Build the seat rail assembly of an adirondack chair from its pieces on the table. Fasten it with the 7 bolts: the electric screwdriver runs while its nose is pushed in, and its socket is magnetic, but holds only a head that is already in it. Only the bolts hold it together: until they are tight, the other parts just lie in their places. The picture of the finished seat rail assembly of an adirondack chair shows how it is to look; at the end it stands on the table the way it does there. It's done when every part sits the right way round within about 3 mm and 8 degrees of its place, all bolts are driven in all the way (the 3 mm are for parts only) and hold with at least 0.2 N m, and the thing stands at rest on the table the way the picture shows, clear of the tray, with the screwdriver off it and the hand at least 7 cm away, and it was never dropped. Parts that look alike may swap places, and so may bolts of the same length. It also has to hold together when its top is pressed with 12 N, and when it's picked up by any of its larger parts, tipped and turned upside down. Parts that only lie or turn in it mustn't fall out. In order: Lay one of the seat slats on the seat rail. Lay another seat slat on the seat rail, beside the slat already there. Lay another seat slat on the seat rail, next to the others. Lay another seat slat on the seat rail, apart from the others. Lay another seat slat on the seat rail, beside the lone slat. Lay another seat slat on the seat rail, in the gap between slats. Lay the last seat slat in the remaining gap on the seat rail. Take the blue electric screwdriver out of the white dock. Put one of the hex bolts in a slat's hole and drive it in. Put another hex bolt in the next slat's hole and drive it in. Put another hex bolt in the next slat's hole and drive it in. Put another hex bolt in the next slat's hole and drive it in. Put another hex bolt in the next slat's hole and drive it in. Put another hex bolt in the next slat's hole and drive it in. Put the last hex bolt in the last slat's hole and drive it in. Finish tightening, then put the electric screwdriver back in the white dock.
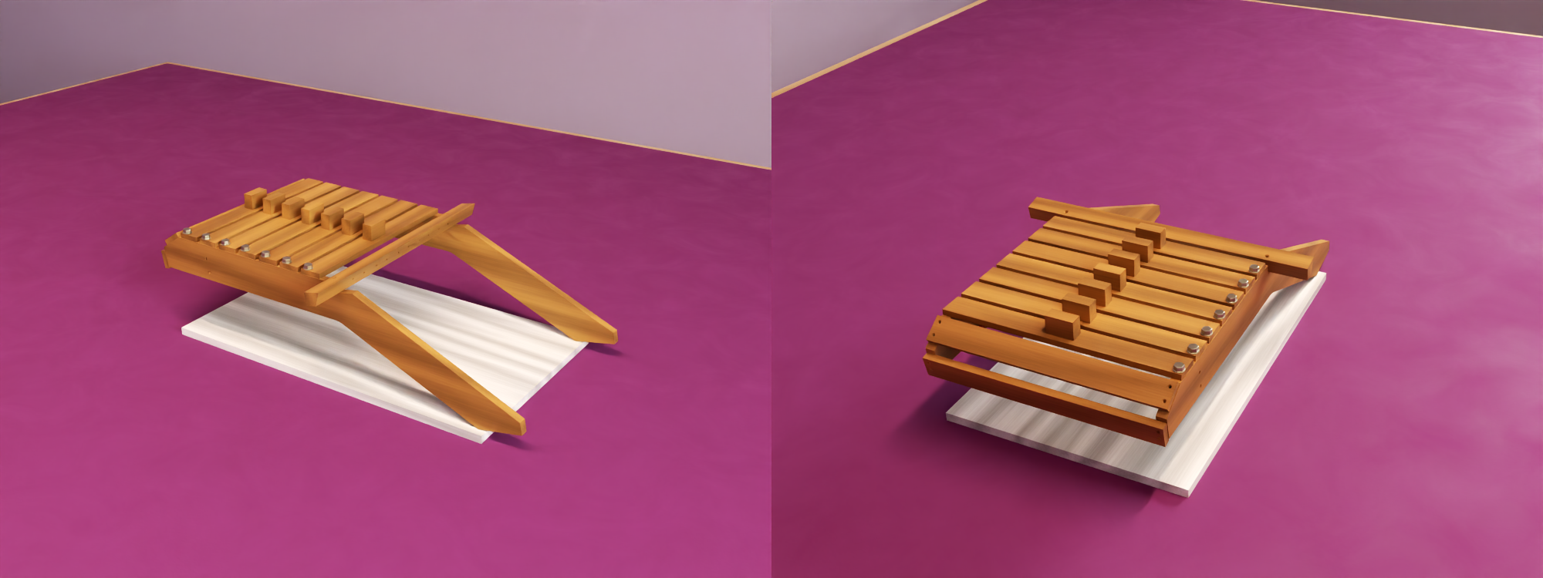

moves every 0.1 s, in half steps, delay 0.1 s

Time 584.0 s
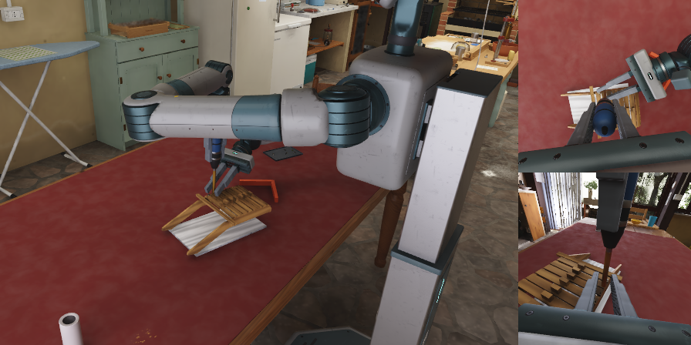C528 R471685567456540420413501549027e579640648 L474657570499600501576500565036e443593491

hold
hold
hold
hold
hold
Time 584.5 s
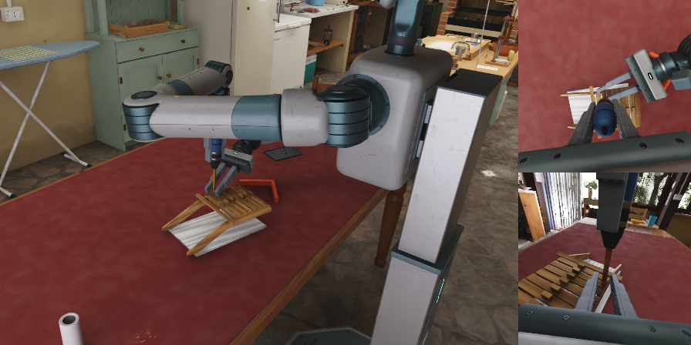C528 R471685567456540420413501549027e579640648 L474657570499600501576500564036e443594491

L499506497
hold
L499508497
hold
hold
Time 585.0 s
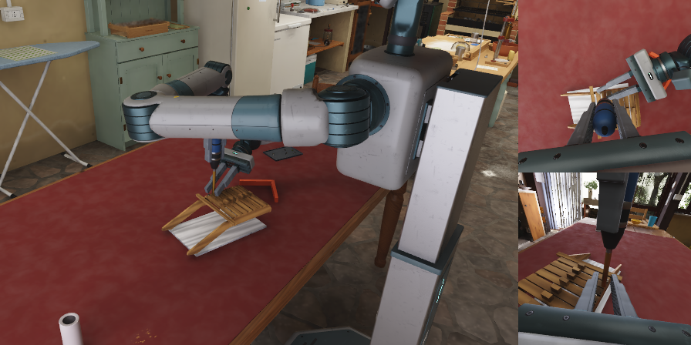C528 R471685567456540420413501549027e579640648 L474657570499600501576500564036e443594490

hold
hold
hold
hold
L501506498
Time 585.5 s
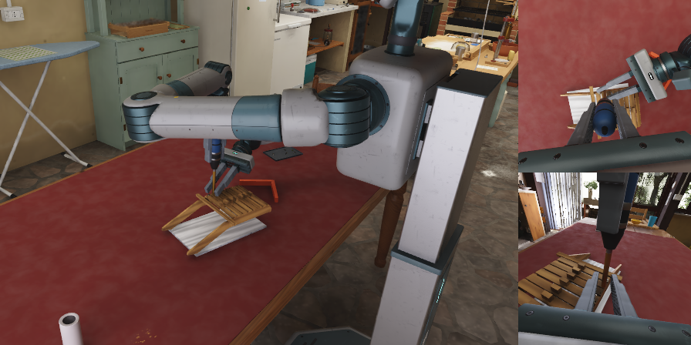C528 R471685567456540420413501549027e579640648 L474657570499600501576500564036e443594490

hold
hold
hold
hold
hold
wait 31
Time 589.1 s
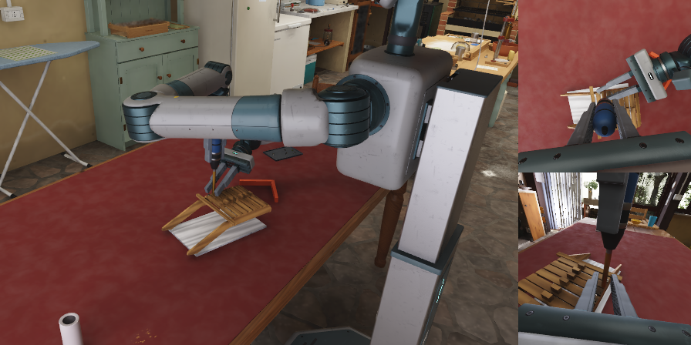C528 R471685567456540420413501548027e579640648 L474657570499600501576500564036e443594490

hold
hold
hold
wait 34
L501504498
L502494496
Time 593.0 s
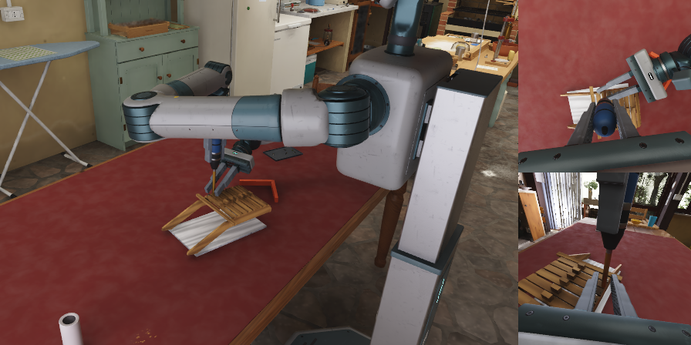C528 R471685567456540420413501548027e579640648 L474657570499600501576500564036e443594490

L502484496
L502474496
R504500502 L502462496
R508484508 L503440497
R518468525 L507428503e499454513
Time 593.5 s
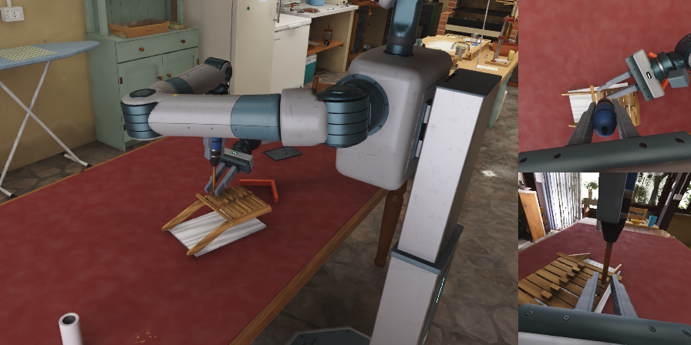C528 R471685567456540420413501548027e580640649 L473653570499600501576500564036e443592490

R530456552 L509424515
R541458573504506500500 L512428522
R543466589510522496500 L513442525
R538474590515536491503 L512458522
R529484575514542488500e554420562 L509474515
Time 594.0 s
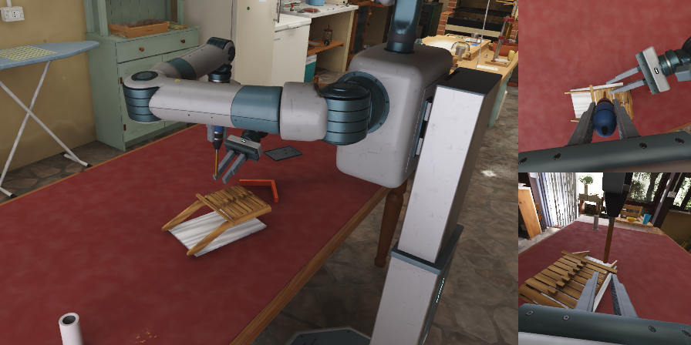C528 R478679580451544425416500554027e588633655 L475640573499600501576500564036e443583494

R524494558511538489495e530418552
R519502547510534491500
R518504545510532491500
R519506543509532489500e525470517
R522506546510536487500e545514501
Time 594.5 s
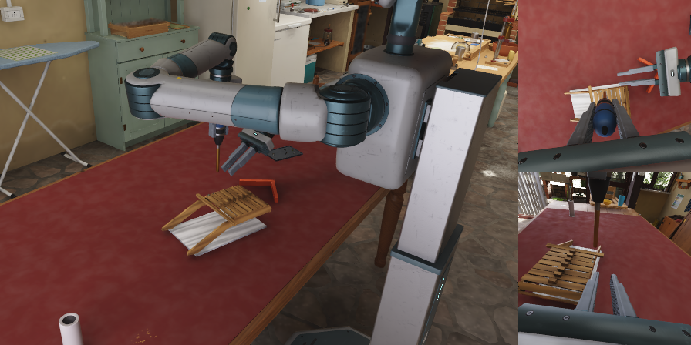C528 R482678592437554444433500574025e596616666 L476638575499600501576500565036e444582497

R525510554511542485500
R526510561511546483500
R532514579513554479503
R539516599513566475497
R548518613511576470500
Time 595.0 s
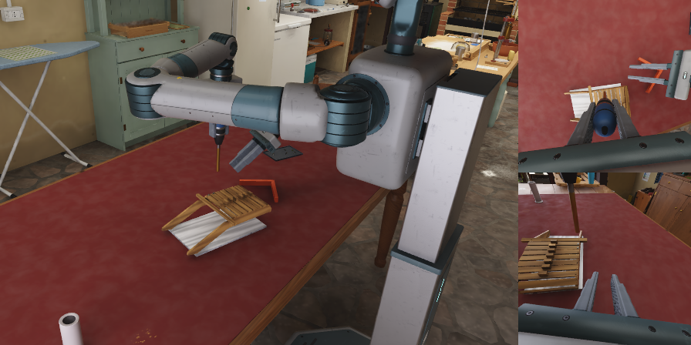C528 R488681605432566469459501591028e607622665 L476638575499600501576500564036e444582497

R555516618508582466497e523520492
R559516618504582465500
R558516615502582464500
R561518614498582464500
R562518611494582463497e478496501
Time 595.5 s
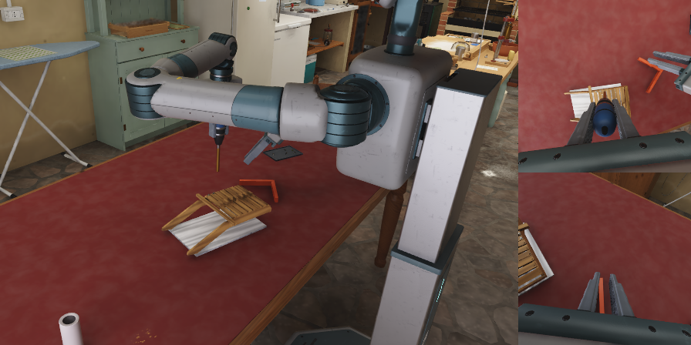C528 R499685629443582507514501599021e613626664 L476638575499600501576500565036e444582497

R567520610487582464507
R569518605484582465500
R568520602479582467500
R566518597478580469500
R564518596474580474500
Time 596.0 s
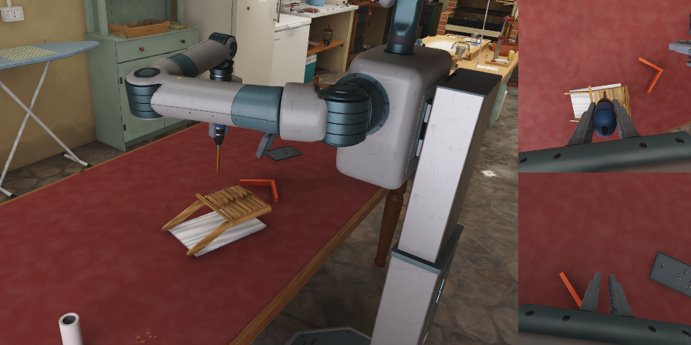C528 R512689651474594522566501575018e610625664 L476638575499600501576500564036e444582497

R565516594471580477497
R563516592469582481507
R560516590468582484500
R557516587466580488500
R556512589466580494497
